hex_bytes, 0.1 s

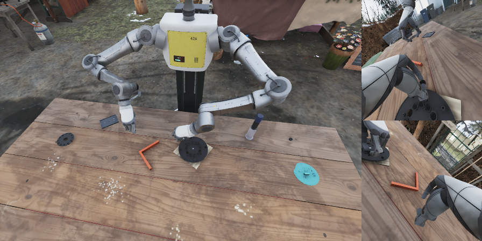R -287 766 568, 0 100 0, 19 0 -98, 18, tips 16 27 122, 17 75 124, 7 47 80, -11 44 71. L -20 810 524, -9 99 12, 100 8 1, 4, tips 17 -37 123, 19 -66 123, 7 -48 68, -11 -47 60. Base. Camera 870, -2 78 63, 100 2 0

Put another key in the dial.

8048017FF800800800D388008008008008008008008008008008008007518407F88247F5728FFF800800800800800800800800800800800800800800800
